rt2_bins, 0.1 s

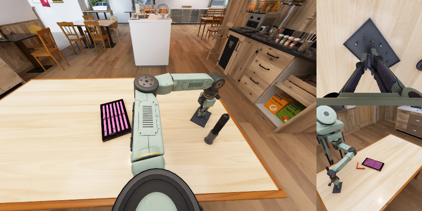R 695 -307 34, 0 0 -100, -98 -18 0, 6. Base. Head -2 45. Camera 237 -3 571, 71 -2 -71, -4 -100 0

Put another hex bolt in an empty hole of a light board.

0 123 143 131 128 128 126 246 128 128 128 128 128
